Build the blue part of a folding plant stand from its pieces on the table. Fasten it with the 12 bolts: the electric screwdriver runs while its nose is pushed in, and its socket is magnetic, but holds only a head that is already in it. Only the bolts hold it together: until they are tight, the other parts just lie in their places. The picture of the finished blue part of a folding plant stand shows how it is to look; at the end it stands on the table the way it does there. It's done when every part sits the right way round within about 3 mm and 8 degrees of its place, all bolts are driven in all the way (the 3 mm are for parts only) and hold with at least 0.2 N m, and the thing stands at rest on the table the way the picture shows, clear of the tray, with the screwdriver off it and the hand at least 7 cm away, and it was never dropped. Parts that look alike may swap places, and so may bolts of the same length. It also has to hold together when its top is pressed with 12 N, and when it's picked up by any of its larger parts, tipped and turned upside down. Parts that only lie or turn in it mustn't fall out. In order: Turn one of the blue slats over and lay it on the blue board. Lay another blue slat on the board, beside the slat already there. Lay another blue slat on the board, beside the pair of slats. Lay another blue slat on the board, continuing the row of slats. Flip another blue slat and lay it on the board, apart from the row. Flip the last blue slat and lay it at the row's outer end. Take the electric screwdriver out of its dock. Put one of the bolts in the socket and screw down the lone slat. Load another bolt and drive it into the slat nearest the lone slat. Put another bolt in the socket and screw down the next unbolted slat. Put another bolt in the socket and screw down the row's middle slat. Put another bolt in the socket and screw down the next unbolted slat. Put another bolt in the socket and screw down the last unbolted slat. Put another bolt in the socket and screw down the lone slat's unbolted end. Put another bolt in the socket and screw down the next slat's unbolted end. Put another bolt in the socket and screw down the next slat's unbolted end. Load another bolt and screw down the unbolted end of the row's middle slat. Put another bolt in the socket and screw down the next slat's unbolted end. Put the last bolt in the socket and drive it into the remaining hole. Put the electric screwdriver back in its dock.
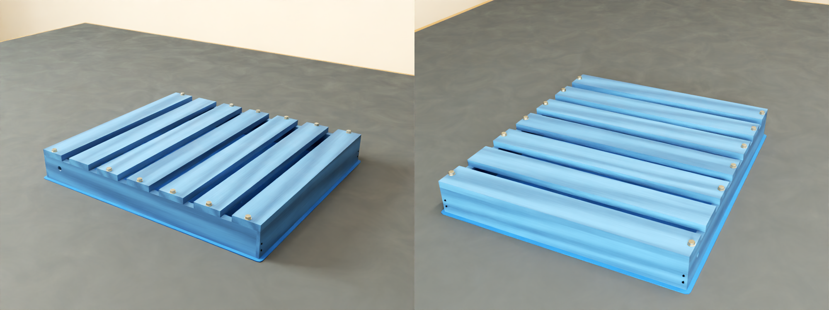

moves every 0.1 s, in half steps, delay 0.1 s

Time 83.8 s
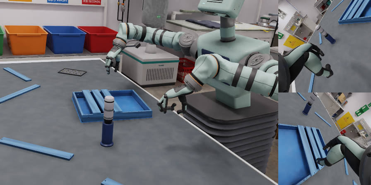C520 R479601596500600499439499421022t513515604i512563606m505537562e511568685 L537602485501600500600499507021t514484591i514437592m505463562e631567462

L490514468500486500500t499505500i499495500
L486522450500478500500t499505500
L480528436500470502500
L479532428498466502500
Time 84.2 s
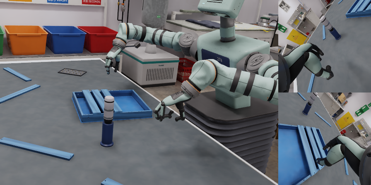C520 R479601596500600499439499421022t513515604i512563606m505537562e511568685 L533608472501600501597499526028t513488591i513432592m505463562e629570462

L477532424498464500500
L477532422498464500500
L479532424498464502500
L479532424498464502500
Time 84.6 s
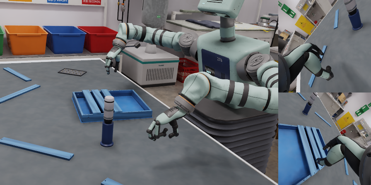C520 R479601596500600499439499421022t513515604i512563606m505537562e511568685 L528615457501600501588499548029t513489591i513432592m505463562e624575462

L477532422498464500500
L477532422498464500500
L475534422496464502500
L475534424496464502500
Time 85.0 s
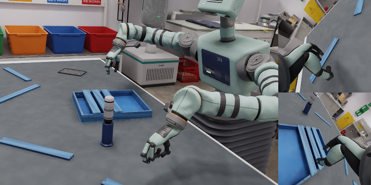C520 R479601596500600499439499421022t513515604i512563606m505537562e511568685 L522623439501600502572498570029t513489591i513432592m505463562e614580464

L479530430498466500500
L482524440498470500500
L488516456496478502500
L492508472496486502500
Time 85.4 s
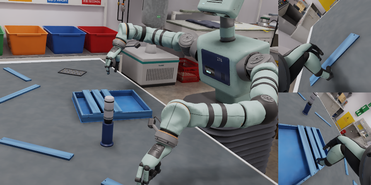C520 R479601596500600499439499421022t513515604i512563606m505537562e511568685 L518629425501600502555498584029t513489591i513432592m505463562e603583468

L498502486
L500498496
hold
hold
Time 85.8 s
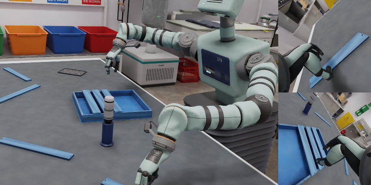C520 R479601596500600499439499421022t513515604i512563606m505537562e511568685 L517630423500600501552499585029t513489591i513432592m505463562e601584469

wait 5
L502500502
L502506502
L504516500
L504528498
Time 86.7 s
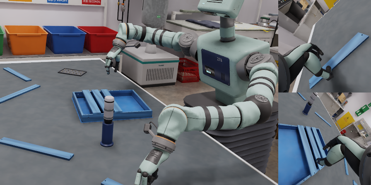C520 R479601596500600499439499421022t513515604i512563606m505537562e511568685 L517631423500600500552499585029t513489591i513432592m505463562e601585469

L502534498
L502534500
L504528500
L502518502
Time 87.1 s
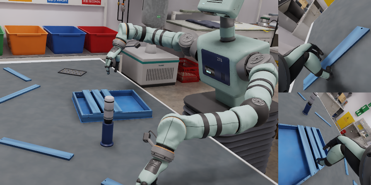C520 R479601596500600499439499421022t513515604i512563606m505537562e511568685 L517639422501600501552499585029t513489591i513432592m505463562e600588471

L502508500
L502502500
hold
hold
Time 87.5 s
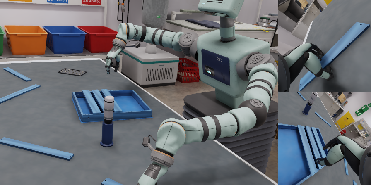C520 R479601596500600499439499421022t513515604i512563606m505537562e511568685 L517641422500600500552499585029t513489591i513432591m505463562e599589471

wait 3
Lt501495500i501504500
Lt501489500i501510500
L504502502t501487500i501512500
R502496500 L504502502t501490500i501511501
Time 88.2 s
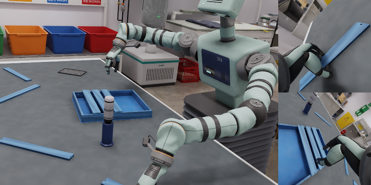C520 R479601596500600499439499421022t513515604i512563606m505537562e511569685 L517641422500600500552500585018t513482591i514439591m505463562e599589471

Lt500501500i500500501
Lt500504499i501502499
Lt500500498i501505497m500500497
Lt500497499i501506498
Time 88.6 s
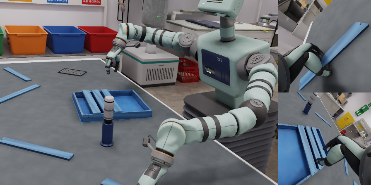C520 R479601596500600499439499421022t513515604i512563606m505537562e511568685 L517641422500600500552500585018t514483590i514441590m505463560e599589471

hold
Lt501494499i501507499m500500497
hold
Lt501494499m500500497
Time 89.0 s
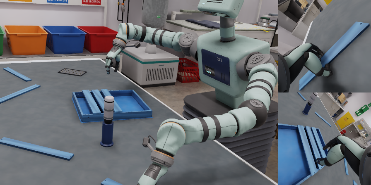C520 R479601596500600499439499421022t513515604i512563606m505537562e511568685 L517641422500600500552499585017t514482590i514441591m505463557e599589471

Li501508498
Lm500500498
Lm500500498
Lm500500498
Lm500499498
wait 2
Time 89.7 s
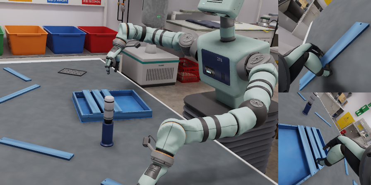C520 R479601596500600499439499421022t513515604i512563606m505537562e511568685 L517641422500600500552499585018t514482591i514441591m505462553e599589471

hold
R500494504 L502498500
R496490510 L502492500
R490484524 L504480500
R484476540 L504466502
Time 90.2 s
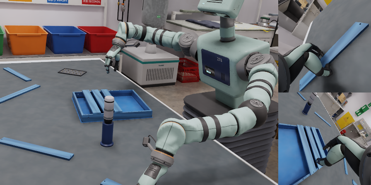C520 R477599598500600499439499421022t513515604i512563606m505537562e513567687 L517640422500600501552499585018t514482591i514442591m505462553e600588471

R480468552 L504454504
R472460564 L502446506
R465458570 L500442512
R465458570 L496440524500502500500
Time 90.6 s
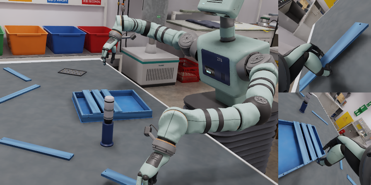C520 R471591612500600498439499420022t513515604i512563606m505537562e519560694 L517629423500600500552500585018t514482591i514442591m505462553e601584469

R470460564 L494436540500506500500e504474492
R476466554500500502500 L494434556500508500500
R482474542 L494432566500508500500
R490480530 L491428572500508500500
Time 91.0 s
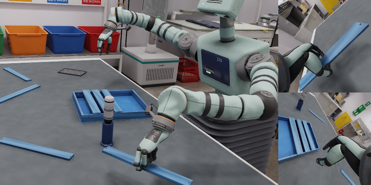C520 R465584624500600498439498420022t513515604i512563606m505537562e525554697 L515613436500600499557501582018t514482591i514442591m505462553e604578467

R496488518 L489430574502510500500
L487430574502510500500
L487430574500508500500
R502498500 L489430574500508500500
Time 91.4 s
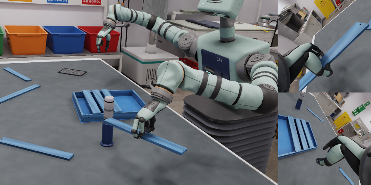C520 R464583625500600498439499420022t513515604i512563606m505537562e525553698 L512600451499600499562501578017t514482591i514442591m505462553e602573467

L489430576502510500500
L489432578502510500500
L491440580500510500500
L489452582500510500500
